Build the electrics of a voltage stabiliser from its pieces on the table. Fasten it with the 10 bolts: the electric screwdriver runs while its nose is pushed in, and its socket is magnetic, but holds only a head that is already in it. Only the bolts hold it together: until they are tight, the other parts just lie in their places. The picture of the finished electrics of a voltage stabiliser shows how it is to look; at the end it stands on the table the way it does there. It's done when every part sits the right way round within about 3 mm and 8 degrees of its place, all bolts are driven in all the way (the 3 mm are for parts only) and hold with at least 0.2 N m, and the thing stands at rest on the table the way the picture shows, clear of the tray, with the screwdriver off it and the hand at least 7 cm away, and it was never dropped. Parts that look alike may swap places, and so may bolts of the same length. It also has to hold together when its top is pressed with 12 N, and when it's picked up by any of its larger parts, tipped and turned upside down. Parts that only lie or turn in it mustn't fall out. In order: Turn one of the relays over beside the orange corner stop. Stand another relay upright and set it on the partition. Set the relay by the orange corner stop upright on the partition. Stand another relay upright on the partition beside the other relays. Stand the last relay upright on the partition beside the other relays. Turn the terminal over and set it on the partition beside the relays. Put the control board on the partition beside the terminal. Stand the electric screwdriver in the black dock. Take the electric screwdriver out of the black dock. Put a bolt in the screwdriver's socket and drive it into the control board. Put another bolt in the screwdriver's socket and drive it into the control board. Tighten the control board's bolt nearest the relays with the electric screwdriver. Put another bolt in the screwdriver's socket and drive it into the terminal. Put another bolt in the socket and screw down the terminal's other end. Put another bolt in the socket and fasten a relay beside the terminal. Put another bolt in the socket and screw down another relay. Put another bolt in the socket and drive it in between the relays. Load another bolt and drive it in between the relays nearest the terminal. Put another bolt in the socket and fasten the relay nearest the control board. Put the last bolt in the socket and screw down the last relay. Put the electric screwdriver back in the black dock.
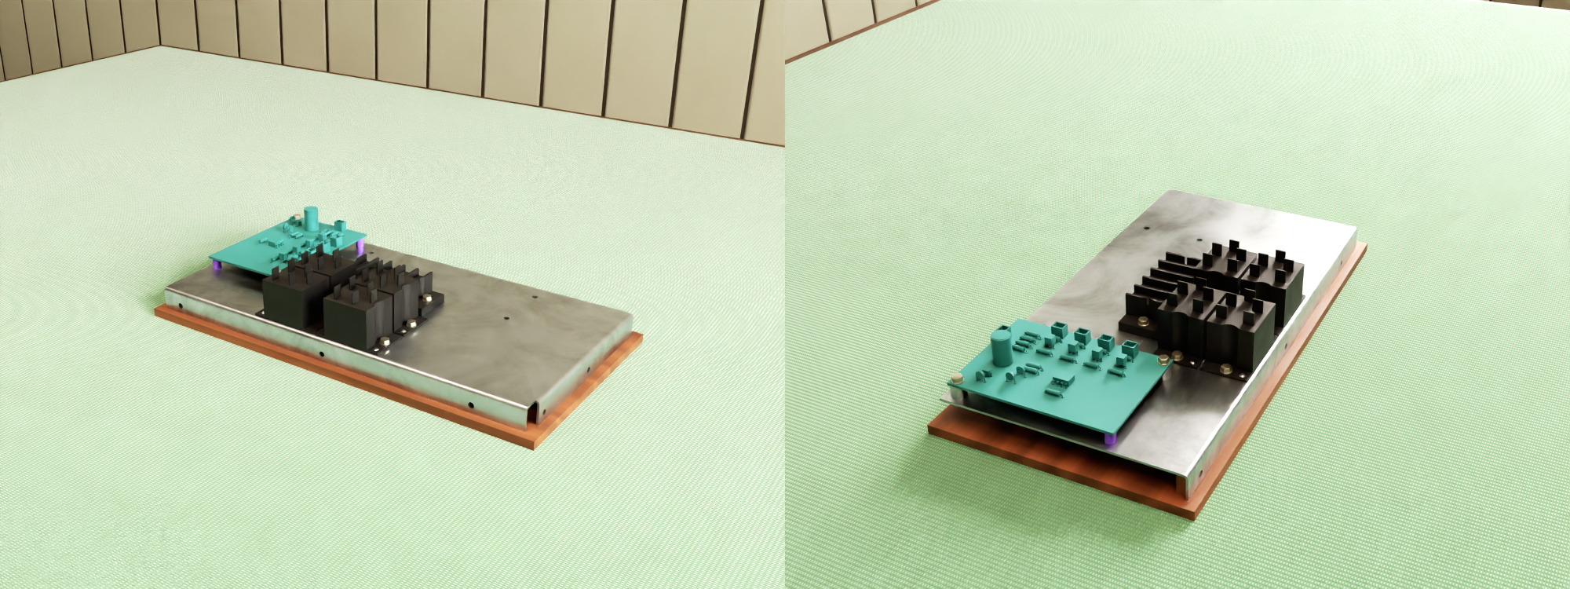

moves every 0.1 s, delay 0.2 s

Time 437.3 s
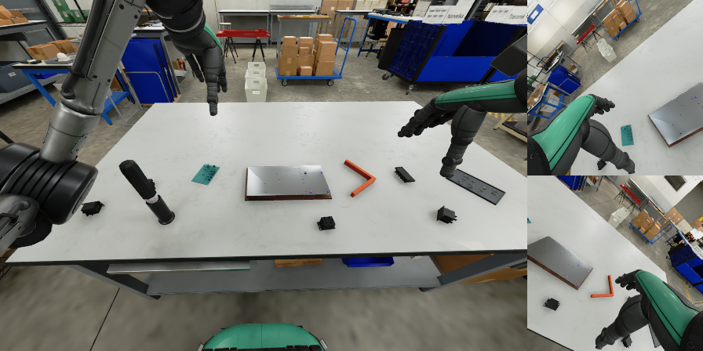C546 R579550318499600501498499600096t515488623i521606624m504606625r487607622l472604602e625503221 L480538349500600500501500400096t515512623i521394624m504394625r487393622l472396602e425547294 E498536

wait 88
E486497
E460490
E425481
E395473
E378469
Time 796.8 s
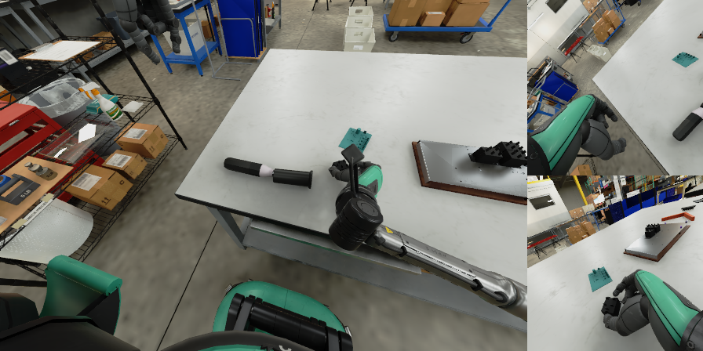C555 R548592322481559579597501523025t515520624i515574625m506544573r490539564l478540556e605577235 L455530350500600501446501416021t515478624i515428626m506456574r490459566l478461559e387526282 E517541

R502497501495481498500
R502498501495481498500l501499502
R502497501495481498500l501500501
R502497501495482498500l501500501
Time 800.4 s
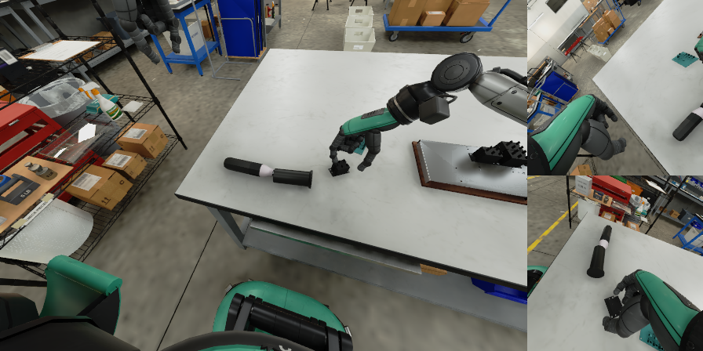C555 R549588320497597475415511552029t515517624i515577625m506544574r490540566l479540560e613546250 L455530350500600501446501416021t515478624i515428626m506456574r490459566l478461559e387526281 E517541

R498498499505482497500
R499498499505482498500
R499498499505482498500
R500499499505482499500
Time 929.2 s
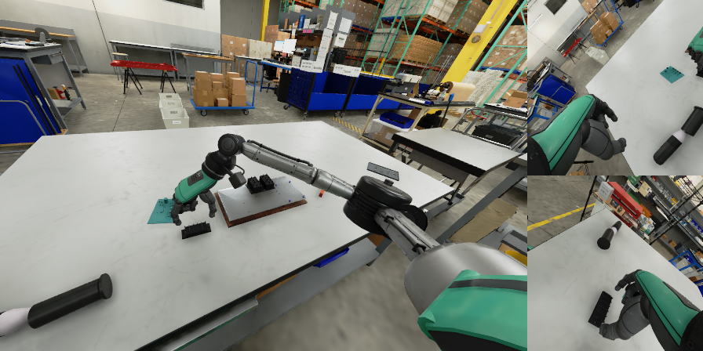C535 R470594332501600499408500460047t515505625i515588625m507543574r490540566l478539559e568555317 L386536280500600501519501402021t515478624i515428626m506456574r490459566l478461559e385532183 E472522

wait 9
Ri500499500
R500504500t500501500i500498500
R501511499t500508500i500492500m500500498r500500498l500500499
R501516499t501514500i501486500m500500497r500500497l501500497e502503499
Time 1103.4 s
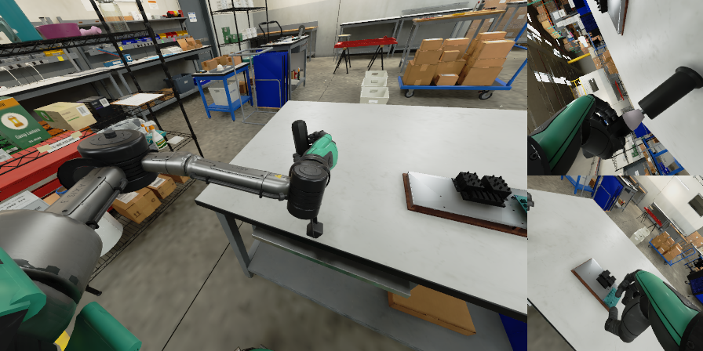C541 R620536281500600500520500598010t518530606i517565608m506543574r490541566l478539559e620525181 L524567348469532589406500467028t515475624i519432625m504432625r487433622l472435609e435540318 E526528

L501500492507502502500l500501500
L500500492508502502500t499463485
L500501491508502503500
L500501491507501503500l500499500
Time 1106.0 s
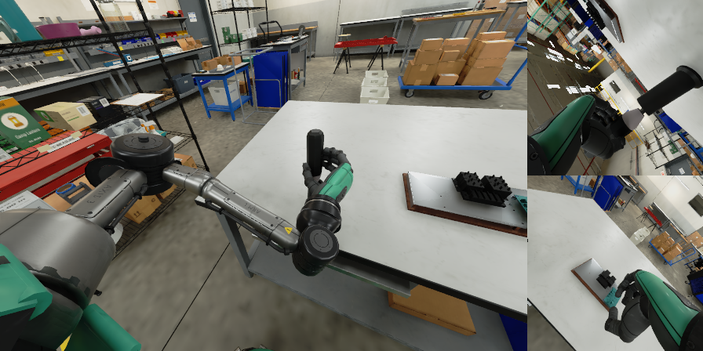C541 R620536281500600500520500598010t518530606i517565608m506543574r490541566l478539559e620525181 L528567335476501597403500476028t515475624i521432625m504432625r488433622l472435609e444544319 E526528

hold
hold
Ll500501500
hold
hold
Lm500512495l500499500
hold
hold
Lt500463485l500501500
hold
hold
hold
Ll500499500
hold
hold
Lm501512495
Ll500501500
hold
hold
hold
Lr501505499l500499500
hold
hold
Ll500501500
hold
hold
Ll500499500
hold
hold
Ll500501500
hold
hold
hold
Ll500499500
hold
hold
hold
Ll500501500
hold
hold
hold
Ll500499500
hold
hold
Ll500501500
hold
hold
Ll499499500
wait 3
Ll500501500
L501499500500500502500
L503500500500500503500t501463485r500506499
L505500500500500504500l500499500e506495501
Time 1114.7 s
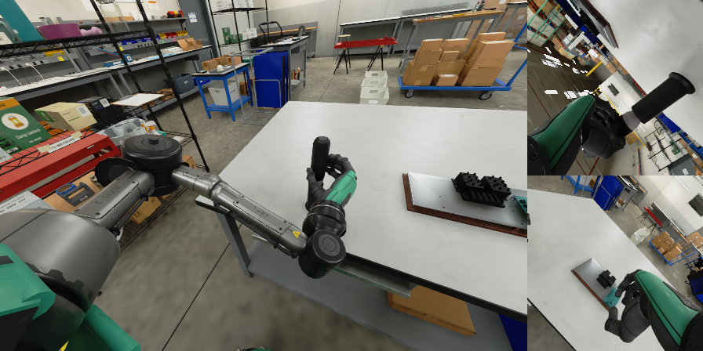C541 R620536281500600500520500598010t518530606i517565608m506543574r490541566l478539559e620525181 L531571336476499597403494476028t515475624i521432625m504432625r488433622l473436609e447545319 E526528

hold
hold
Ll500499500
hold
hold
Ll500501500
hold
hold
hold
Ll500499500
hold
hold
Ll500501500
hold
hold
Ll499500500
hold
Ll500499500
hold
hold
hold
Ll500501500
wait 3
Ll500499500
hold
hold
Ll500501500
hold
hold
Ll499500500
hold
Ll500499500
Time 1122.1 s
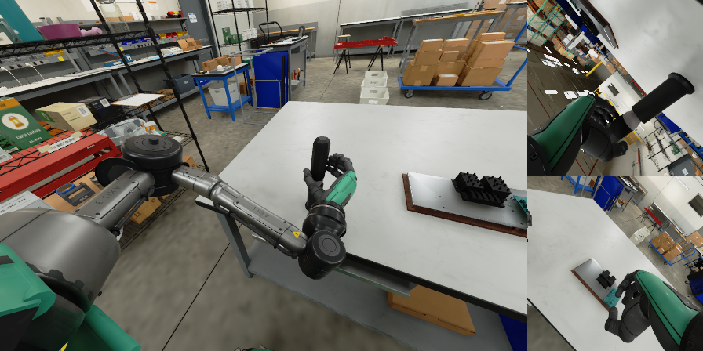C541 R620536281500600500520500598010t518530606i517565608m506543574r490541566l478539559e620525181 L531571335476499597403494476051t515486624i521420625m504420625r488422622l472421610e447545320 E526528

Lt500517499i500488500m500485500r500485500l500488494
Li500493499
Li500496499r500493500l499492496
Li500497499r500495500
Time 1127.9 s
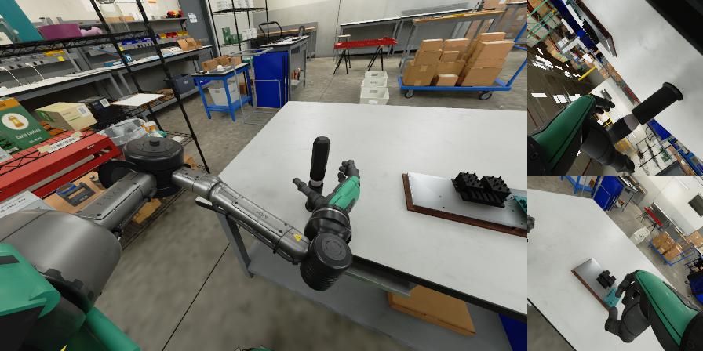C541 R620536281500600500520500598010t518530606i517565608m506543574r490541566l478539559e620525181 L530573330476509597403489477096t515512623i521394624m504394625r487393622l472396602e448546319 E526528

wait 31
L499500503
L497501514
L494503524501499500500
L492504530
L493504530e482493499
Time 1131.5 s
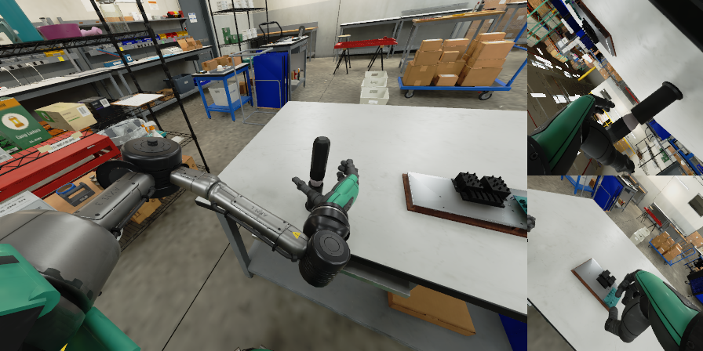C541 R620536281500600500520500598010t518530606i517565608m506543574r490541566l478539559e620525181 L530573333476509597403489477096t515512623i521394624m504394625r487393622l472396602e446546319 E526528

L494502526
L494501521
L495502516
L497501511
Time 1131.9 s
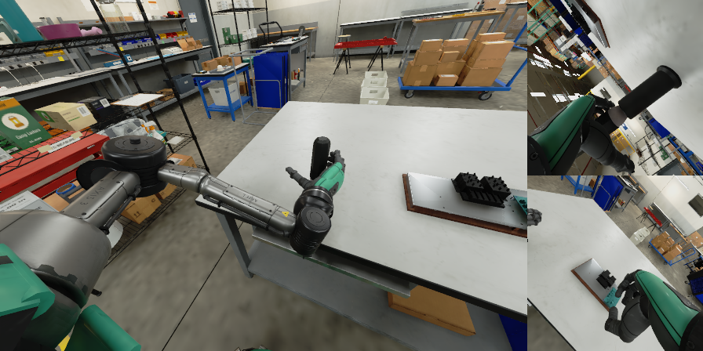C541 R620536281500600500520500598010t518530606i517565608m506543574r490541566l478539559e620525181 L527575345475509597403489476096t515512623i521394624m504394625r487393622l472396602e439544319 E526528

L498500505
hold
L500500500
hold
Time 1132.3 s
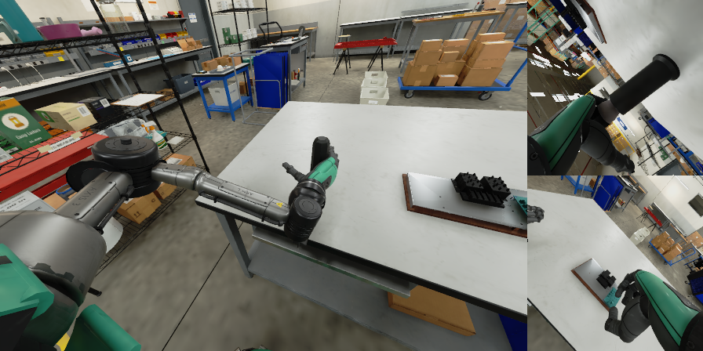C541 R620537281500600500520500598010t518530606i517565608m506543574r490541566l478539559e620525181 L526575350475509597403489476096t515512623i521394624m504394625r487393622l472396602e436543318 E526528

hold
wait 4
Li501500500m501500500r500511501l500503502
Li502500500r500545492l502527507
Li502500500m502500500r502564464l506556494
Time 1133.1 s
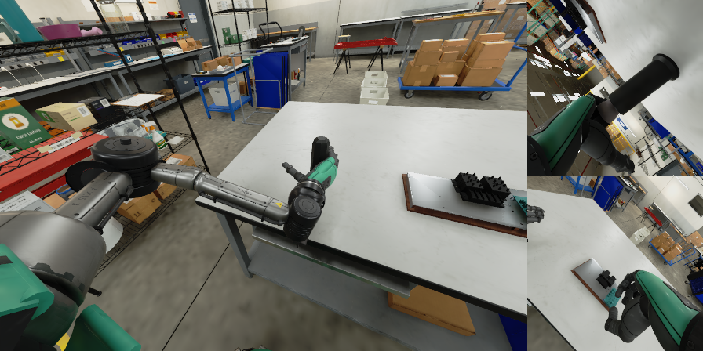C541 R620537281500600500520500598010t518530606i517565608m506543574r490541566l478539559e620525181 L526576350475509597403489476096t515512623i521394624m504394625r487393622l472396602e436543318 E526528

Lr503549446l507559465
Lr502519459l504535454
Lr501503482l501508464
Lr500500489l500498482
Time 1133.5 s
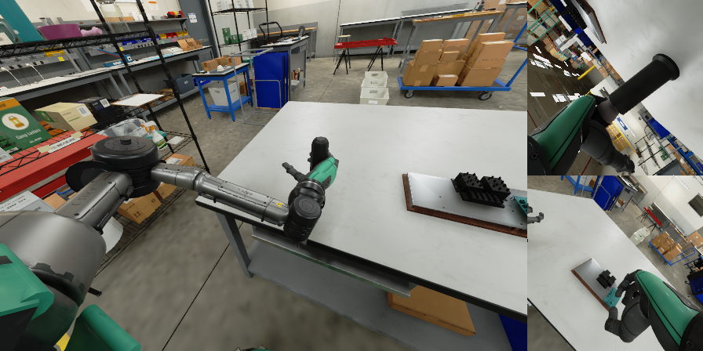C541 R620537281500600500520500598010t518530606i517565608m506543574r490541566l478539559e620525181 L526576350475509597403489476096t515512623i523394624m506394625r490460581l478460584e436543318 E526528

Lr500500489l500495483
Lr500499488l500494482
Lr500498487l500494481
Lr500498486
Lr500497485l500494481
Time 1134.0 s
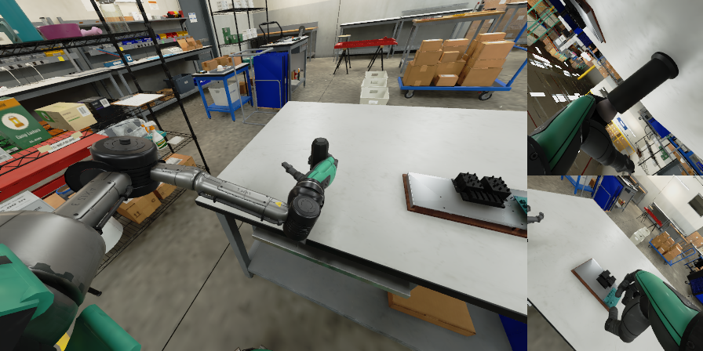C541 R620537281500600500520500598010t518530606i517565608m506543574r490541566l478539559e621525181 L526576350475508597403489476096t515512623i523394624m506394625r490462577l478463574e436543318 E526528

Lt500489502i500508501m500505500r500497487l501496483
Lr500497489l501497485
Lt500491501i500507500m500505500r500498490l501497486
Lt500495500i500505500m500505500
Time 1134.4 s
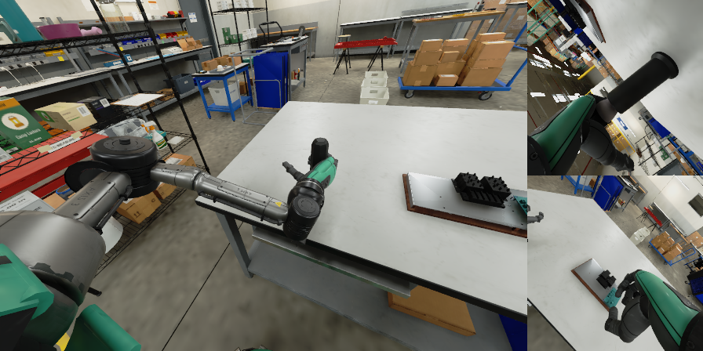C541 R620537281500600500520500598010t518530606i517565608m506543574r490541566l478539559e621525181 L526576350475508597403489476093t515507624i523400625m506397625r490462576l478464573e436543318 E526528

Lt500496500i500506500m500505500r500498490
Lt500494500i500506500m500505500
Lt500494500i500506500m500505500
Lt500495500i500506500m500505500
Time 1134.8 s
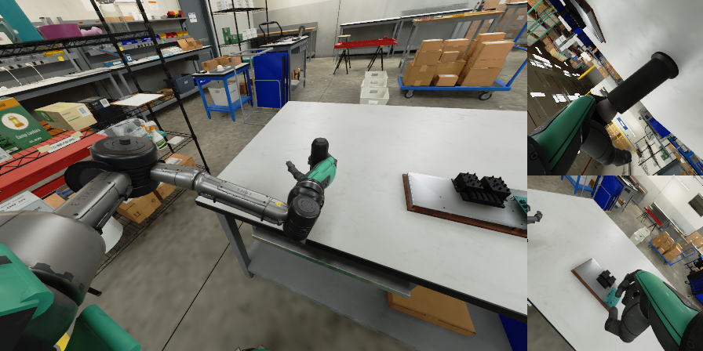C541 R620537281500600500520500598010t518530606i517565608m506543574r490541566l478539559e621525181 L526576350475508597403489476080t515499624i523406625m506402625r490462576l478464574e436543318 E526528

Lt500495500i501506500m500505500
Lt500496500i501506500m500505500
Lt500496500i500505500m500505500
Lt500496500i500505500m500505500
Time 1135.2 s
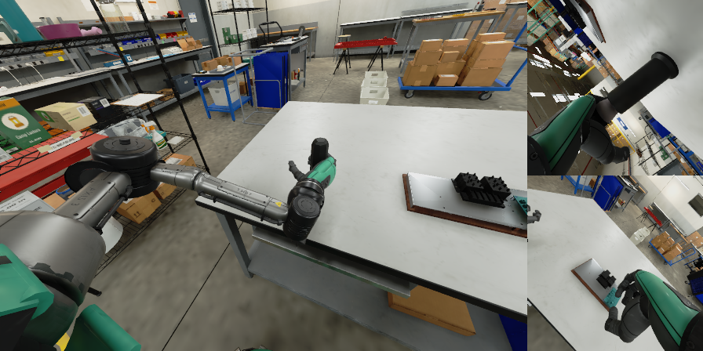C541 R620537281500600500520500598010t518530606i517565608m506543574r490541566l478539559e621525181 L526576350475508597403489476065t515492624i524415625m506409625r490462576l478464574e436543318 E526528

Lt500496500i500505500m500505500
Lt500496500i500505500m500505500
Lt500496500i500505500m500505500
Lt500496500i500505500m501505500
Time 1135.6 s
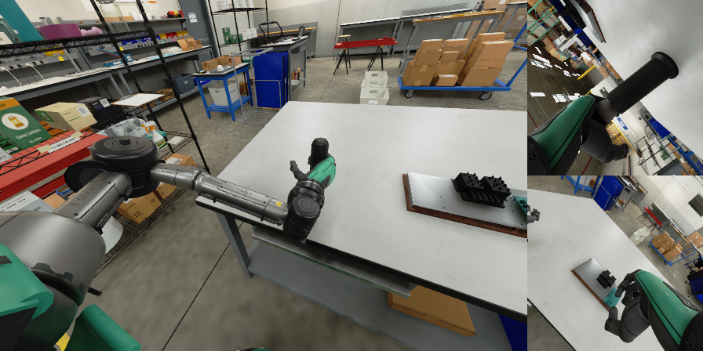C541 R620537281500600500520500598010t518530606i517565608m506543574r490541566l478539559e621525181 L526576350475508597403489476054t515487624i524422625m506416625r490462576l478464574e436543318 E526528

Lt500496500i500505500m501505500
Lt500496500i500505500m500505500
Lt500496500i500505500m500505500
Lt500496500i500505500m500505500
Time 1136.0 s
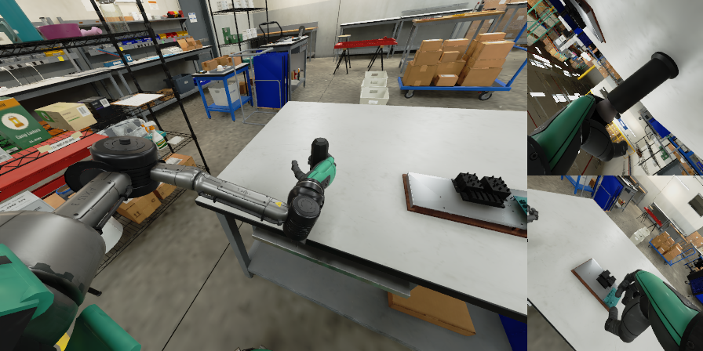C541 R620537281500600500520500598010t518530606i517565608m506543574r490541566l478539559e621525181 L526576350475508597403489476044t515483624i524427625m507421625r490462576l478464574e436543318 E526528

Lt500496500i500505500m500505500
Lt500496500i500505500m500505500
Lt500496500i500499500m500505500
Lt500496500m500505500
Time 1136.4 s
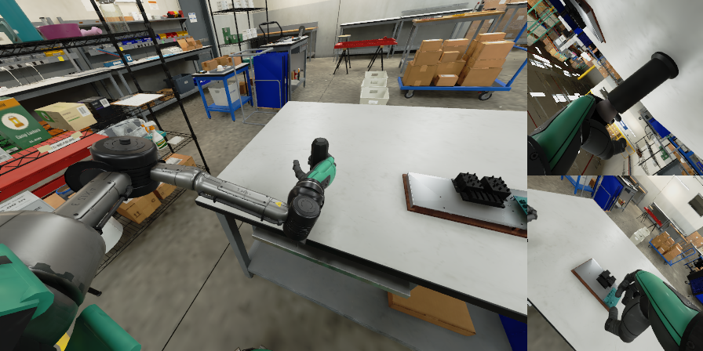C541 R620537281500600500520500598010t518530606i517565608m506543574r490541566l478539559e621525181 L526576350475508597403489476033t515478624i524433625m506427625r490462576l478464574e436543318 E526528

Lt500495500m500505500
Lt500495500m500505500
Lt500495500m500505500
Lt500496500m500505500
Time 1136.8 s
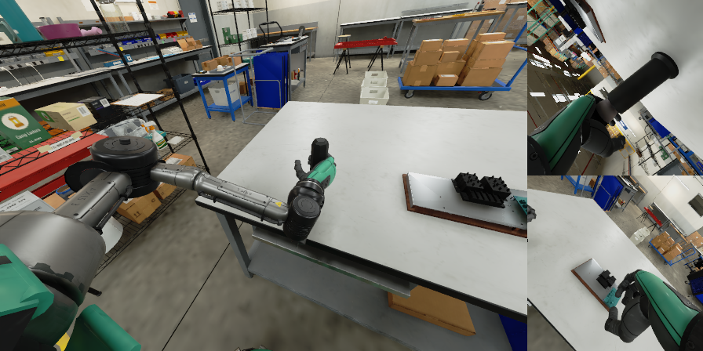C541 R620537281500600500520500598010t518530606i517565608m506543574r490541566l478539559e621525181 L526576350475508597403489476024t515473624i524432625m506435625r490462576l478464574e436543318 E526528

Lt500496500m500505500
Lt500496500m500505500
Lt500496500m500506500
Lt500496500m500506500
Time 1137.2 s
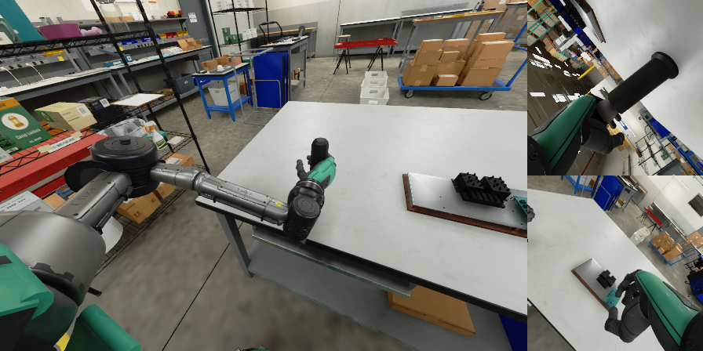C541 R620537281500600500520500598010t518530606i517565608m506543574r490541566l478539559e621525181 L526576350475508597403489476016t515467624i524432625m506441626r490462576l478464574e436543318 E526528

Lt500496500m500506500
Lt500496500
Lt500496500
Lt500495500
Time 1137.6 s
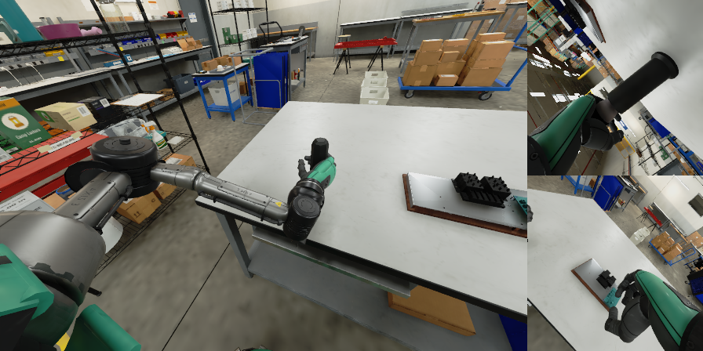C541 R620537281500600500520500598010t518530606i517565608m506543574r490541566l478539559e621525181 L526576350475508597403489476008t515463625i524432625m506448626r490462576l478464574e436543318 E526528

Lt500497499i500502500m500502499
Lt501485494i499509498m499508496
Lt503472485i498516495m498516491
Lt505464478i497519493m497520487
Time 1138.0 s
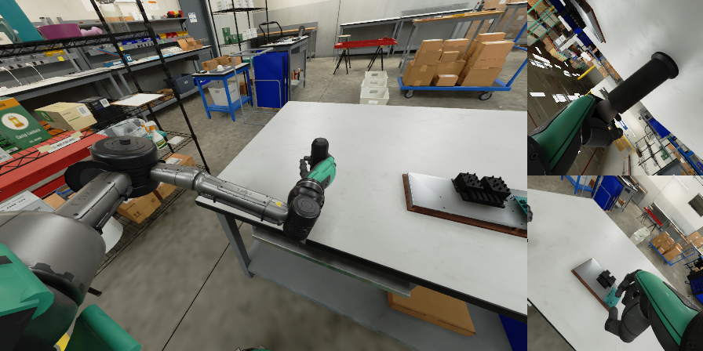C541 R620537281500600500520500598010t518530606i517565608m506543574r490541566l478539559e621525181 L526576350475508597403489476002t516458624i524433625m507449626r490462576l478464574e436543318 E526528

hold
Lt503477485i498515494m499509494
Lt503479487i498516494m499507496
Lt503479486
hold
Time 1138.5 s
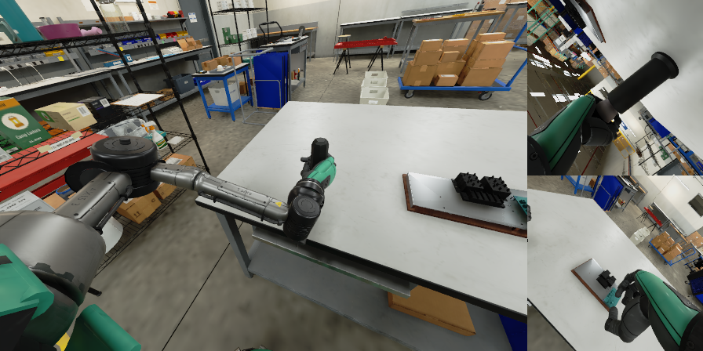C541 R620537281500600500520500598010t518530606i517565608m506543574r490541566l478539559e621525181 L526576350475508597403489476000t517445619i523440624m505462619r490462576l478464574e436543318 E526528

Lm499508495
Li497516493
hold
L501497497
L501492497t504479486i498517493
L501485497
L501475497
L500468499e496485501
L499462499498500500500
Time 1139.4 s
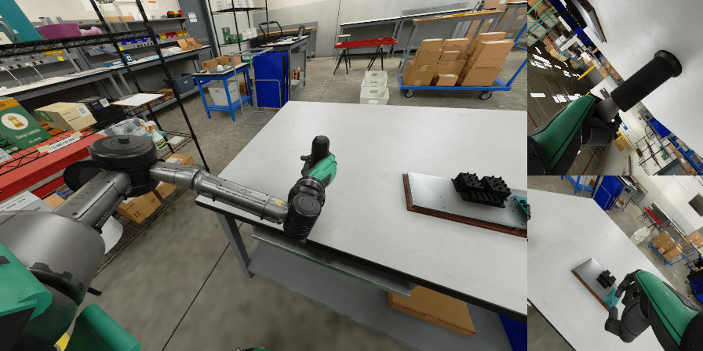C541 R620537281499600500520500598010t518530606i517565608m506543574r490541566l478539559e620525181 L526573350475508597403489476000t517445619i524440624m505463619r490462576l478464574e436542318 E526528

L500458499
L500458499t503479487i496517493
L500462499e498482499
L499467500t504480487
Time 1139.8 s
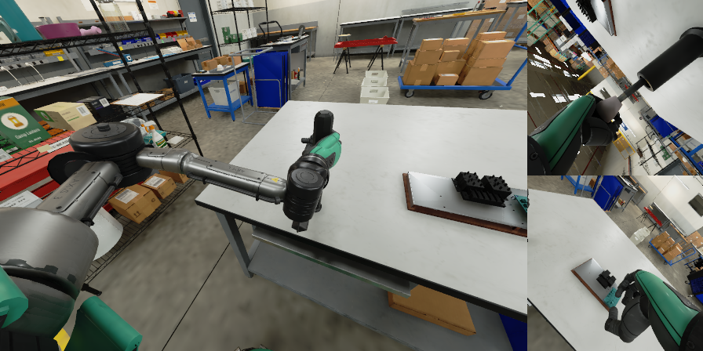C541 R620536281500600500520500598010t518530606i517565608m506543574r490541566l478539559e620525181 L526558349476509597403489477000t517445618i524440624m505464618r490462576l478464574e434536318 E526528

L499473500i497518492
L500486500
L500494499i498519492
L500499499
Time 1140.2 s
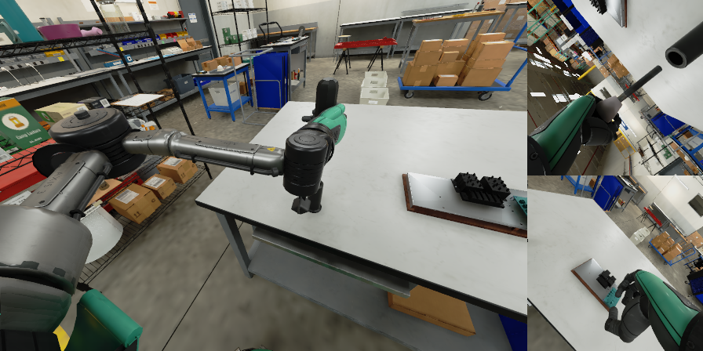C541 R620537281500600500520500598010t518530606i517565608m506543574r490541566l478539559e620525181 L526545349476509597403489477000t517444619i523439624m505464618r490462576l478464574e433530318 E526528

hold
Lt504480488
hold
hold
Lm499507495
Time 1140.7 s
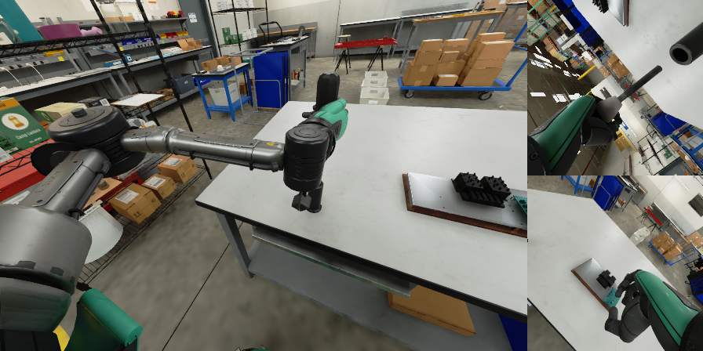C541 R620537281500600500520500598010t518530606i517565608m506543574r490541566l478539559e620525181 L526544349476509597403489477000t517444619i524440624m505464618r490462576l478464574e433530318 E526528

Li496519491
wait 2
Lm499506496
hold
Lt505480487
hold
Li495519491
hold
Lt505480488
hold
Li498521491
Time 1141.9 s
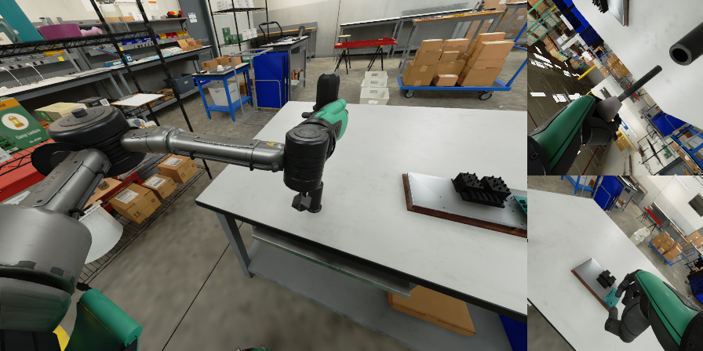C541 R620537281500600500520500598010t518530606i517565608m506543574r490541566l478539559e620525181 L526544349476509597403489477000t517444619i522440624m505465618r490462576l478464574e433530318 E526528

hold
hold
Li493518491
Li493515492m499505496
Lt504484490
